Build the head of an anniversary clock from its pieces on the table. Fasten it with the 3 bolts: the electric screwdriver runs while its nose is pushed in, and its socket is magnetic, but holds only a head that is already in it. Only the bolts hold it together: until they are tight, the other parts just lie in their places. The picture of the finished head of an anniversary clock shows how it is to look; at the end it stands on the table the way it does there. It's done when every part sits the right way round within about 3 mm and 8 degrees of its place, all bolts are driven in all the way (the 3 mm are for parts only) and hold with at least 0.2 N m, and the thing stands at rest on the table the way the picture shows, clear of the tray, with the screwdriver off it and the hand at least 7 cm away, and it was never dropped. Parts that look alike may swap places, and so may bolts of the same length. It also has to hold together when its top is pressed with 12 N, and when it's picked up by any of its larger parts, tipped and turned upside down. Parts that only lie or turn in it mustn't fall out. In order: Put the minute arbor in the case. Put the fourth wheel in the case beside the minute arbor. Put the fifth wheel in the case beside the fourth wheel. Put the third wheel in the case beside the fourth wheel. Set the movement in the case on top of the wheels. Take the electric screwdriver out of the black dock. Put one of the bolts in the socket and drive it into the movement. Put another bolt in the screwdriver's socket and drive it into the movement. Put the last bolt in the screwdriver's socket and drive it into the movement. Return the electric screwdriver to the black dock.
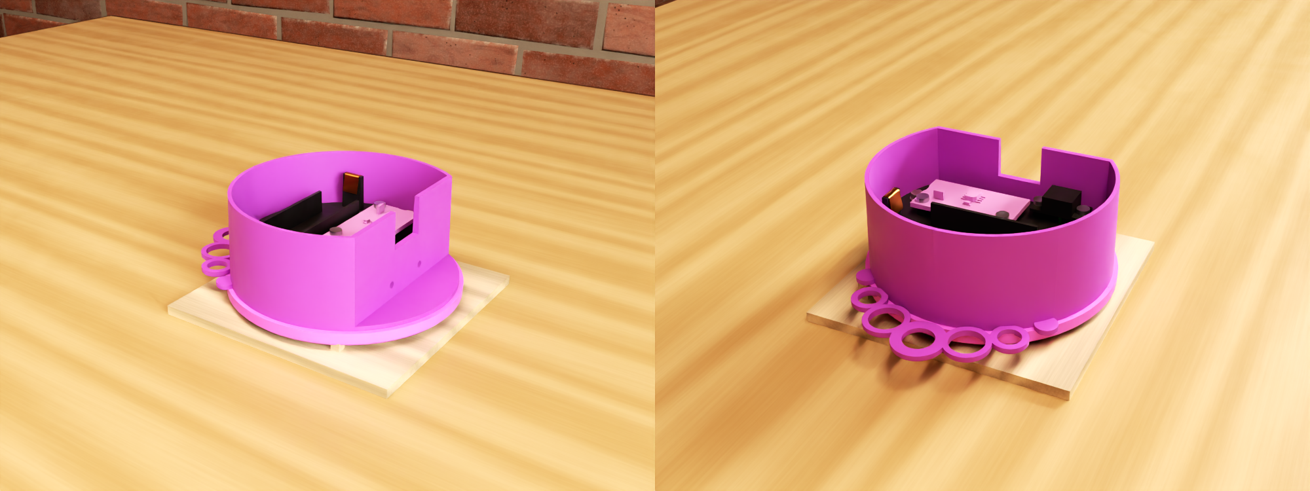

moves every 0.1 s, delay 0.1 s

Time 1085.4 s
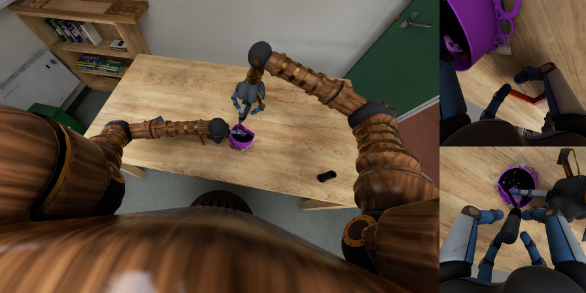C565 R533649374498600500411498545068t500457680i543500680m500544680r457500680e622595320 L497695365500591542499542409016t500518663i653500650m500482663r354500657e394630326

Ri496500499 Li502501496
Rm500497499 Li502501496
Li502500496
Rr501500500 Li502500497
hold
Li502501497
Li502501497
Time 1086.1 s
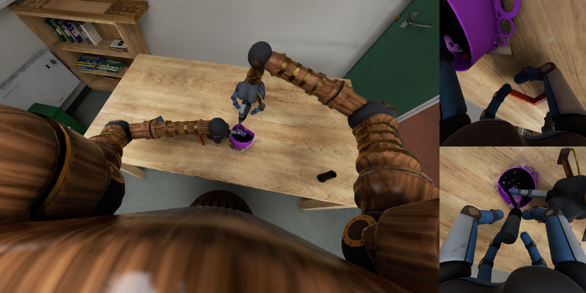C565 R533649374498600500411498545061t500460679i540500679m500540679r460500679e622595320 L497695365500591542499542409016t500518663i653500651m500482663r354500657e394630326

Li502501497
hold
Li502501497
Li502501497
hold
hold
Li502500497
Li502500497
Li502500497
Li502501497
Li502501497
Li501501497
Li501501497
Li501501497
Li502501497
Li502501497
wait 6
Li502500497
hold
hold
hold
hold
hold
Li502501496
Li502501496
Li502501496
Li502501496
Li502501496
Li502501496
Li502501496
Li502501496
Li502500496
Li502500496
Li502500496
Li502501496
Li502501496
Li502501496
Li502501496
Li502501496
Li502501496
Li502501496
Li502501496
Li502500496
Li502500496
Li502500496
Li502501496
Li502501496
Li502501496
Li502501496
Li502501496
Li502501496
Li502501496
Li502501496
Li502500496
Li502500496
Li502500496
Li502501496
Li502501496
Li502501496
Li502501496
Li502501496
Li502501496
Li502501496
Li502501496
Li502501496
Li502500496
Li502500496
Li502500496
Li502501496
Li502501496
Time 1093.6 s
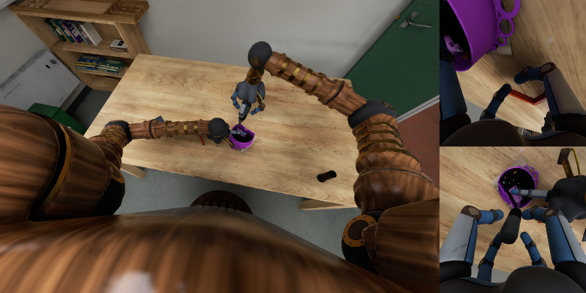C565 R533649374498600500411498545061t500460679i540500679m500540679r460500679e622595320 L497695365500591542499542409016t500518663i653500651m500482663r354500657e394630326

Li502501496
Li502501496
Li502501496
Li502501496
Li502501496
Li502501496
Li502501496
Li502501496
Li502500496
Li502500496
Li502500496
Li502501496
Li502501496
Li502501496
Li502501496
Li502501496
Li502501496
Li502501496
Li502501496
Li502501496
Li502501496
Li502500496
Li502500496
Li502500496
Li502501496
Li502501496
Li502501496
Li502501496
Li502501496
Li502501496
Li502501496
Li502501496
Li502501496
hold
hold
hold
Li502500496
Li502500496
hold
Li502501496
Li502501496
Li502501496
Li502501496
Li502501496
Li502501496
Li502501496
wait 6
Li502500496
Li502500496
Li502500496
Li502501496
Li502501496
Li502501496
Li502501496
Li502501496
Li502501496
Li502501496
Li502501496
Li502501496
Li502501496
Li502501496
Li502500496
Li502500496
Li502500496
Rt500505500i495500500m500495500r505500500 Li502501496
Li502501496
Rt500505500i495500500m500495500r505500500 Li502501496
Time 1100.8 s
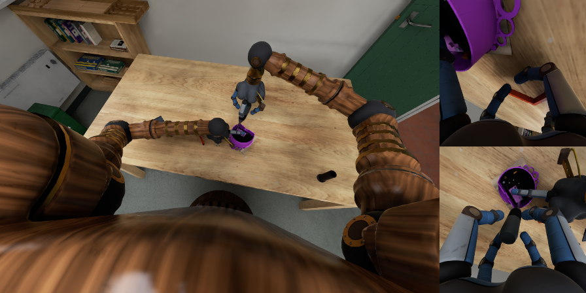C565 R533649374498600500411498545054t500464679i537500679m500537679r463500679e622595320 L497695365500591542499542409016t500518663i653500651m500482663r354500657e394630326

Rt500505500i494500500m500495500r505500500 Li502501496
Rt500505500i495500500m500495500r505500500 Li502501496
Rt500505498i493500497m500493497r507500497 Li502501496
Rt500511495i484500493m500483493r516500493 Li502501496
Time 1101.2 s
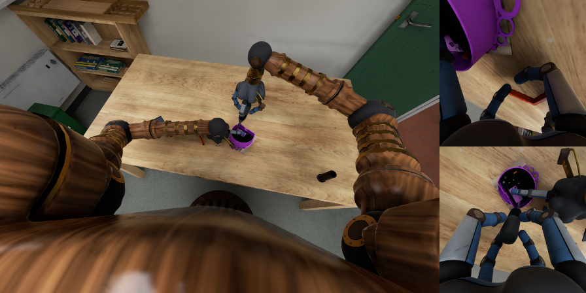C565 R533649374498600500411498545042t500469679i530500678m500531678r469500678e622595320 L497695365500591542499542409016t500518663i653500651m500482663r354500657e394630326

Rt500514493i480500490m500480490r520500490 Li502501496
Rt500508497i490500496m500491496r511499496 Li502501496
R498498498500500499500t500506498i492500497m500494498r509499497 Li502501496
R497499497t500505498i493500497m500495498r508499497 Li502501496
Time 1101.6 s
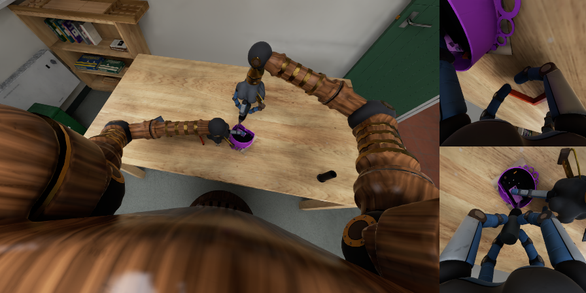C565 R533649374499600500411499545033t500472677i525500676m500525676r473500677e621595320 L497695365500591542499542409016t500518663i653500651m500482663r354500657e394630326

R496499497t500504498i494500498m500496499r507499497 Li502501496
R495499497t500502499i497500499m500498499r504499498e496496504 Li502500496
R494500497t500501499i498500499m499500500r502499499e497491505 Li502500496
R493500497t500501500i499499500m500501501r501499500e497489505 Li502500496
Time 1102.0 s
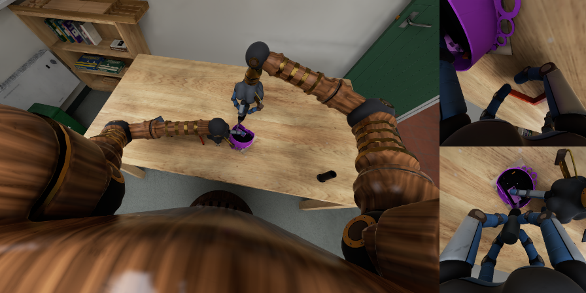C565 R531649373499600500411499545034t500472678i526500677m500526677r473500677e620593321 L497695365500591542499542409016t500518663i653500651m500482663r354500657e394630326

R493500496i500499500r501498500e498489505 Li502501496
R494500496t500501500 Li502501496
R495500497r501499500 Li502501496
R495500497t500499500i501500500m500501500r500499500 Li502501496
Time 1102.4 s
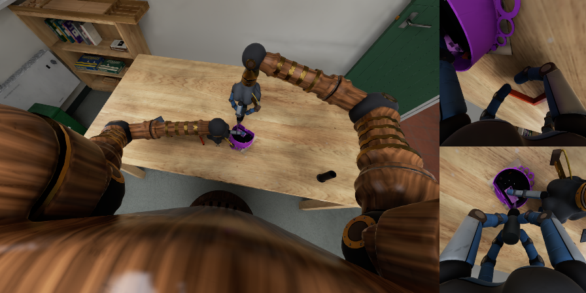C564 R528649372499600500411499545036t500472678i527500677m500527678r472499678e620590323 L497696365500591542499542409016t500518663i653500651m500482663r354500657e394630326

R495500497m500502500r499500500 Li502501496
R495500497i501500500 Li502501496
R496499497t500501500i499500500m500500501r501501500 Li502501496
R497499497t500503499i496500499m500497499r504501499 Li502501496
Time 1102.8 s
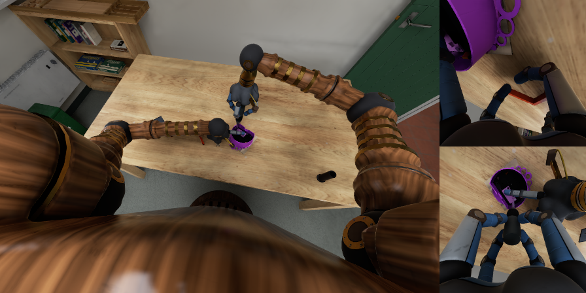C565 R526650371499600500411499546038t500471678i528500678m500528678r471500678e618591323 L497696365500591542499542409016t500518663i653500651m500482663r354500657e394630326

Rt500499501i502500501m500502501r498500501e499497502 Li502501496
Ri503500501 L500499499500500500500i502501496
Ri504500501 Li502501496
Ri502500501 Li503500495
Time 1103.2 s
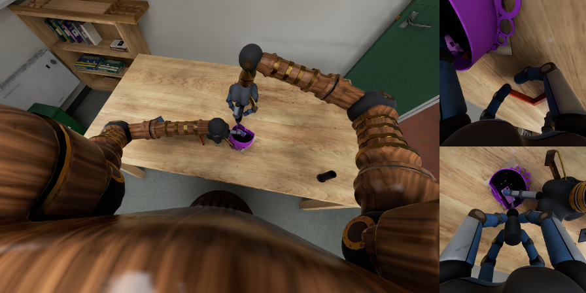C565 R526649371499600500411499545040t500470679i530500678m500530679r470500678e618589324 L497695365501591542500542409016t500518663i652501651m500482663r354500657e393630326

Li503500495
Li503500495
Li503500495
Li503500495
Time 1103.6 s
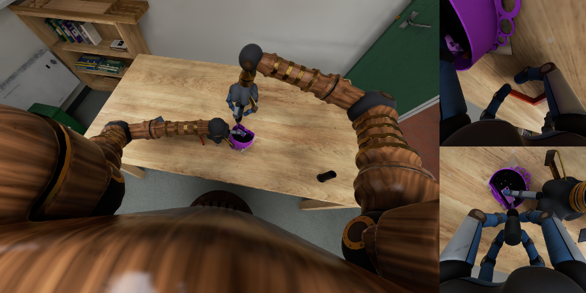C565 R526649371499600500411499545040t500470679i531500679m500530679r470500678e618589324 L497695365501591542499542409016t500518663i652500651m500482663r354500657e393630326

Li504500494
Li504500494
Li504500494
Li504500494
Li503500494
hold
hold
hold
hold
hold
Li504500494
Li504500494
Li504500494
Li504500494
Li503501494
hold
hold
hold
hold
hold
Li503500494
Li503500495
Li503500495
Li503500494
Li504500494
Li504500494
Li504500494
Li504500494
Li503500494
hold
hold
hold
hold
hold
hold
hold
hold
hold
Li503500495
Li503500495
Li503500494
Li504500494
Li504500494
Li504500494
Li503500494
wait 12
Li503501494
hold
Li503501495
Li503500495
Li503500494
hold
hold
hold
hold
hold
hold
hold
hold
Li504500494
Li504500494
Li504500494
Li504500494
